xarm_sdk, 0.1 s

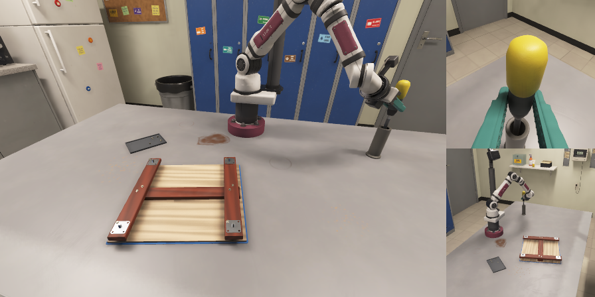R 91 502 188, -57 67 -48, 76 65 0, 29. Camera 867 158 434, -81 -26 -52, -29 96 -2
arm.set_servo_cartesian([90.9, 501.8, 188.1, -179.9, -61.1, 130.2])
arm.set_gripper_position(308)

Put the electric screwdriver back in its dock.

arm.set_servo_cartesian([91.7, 502.6, 157.5, -180.0, -60.9, 130.0])
arm.set_gripper_position(0)
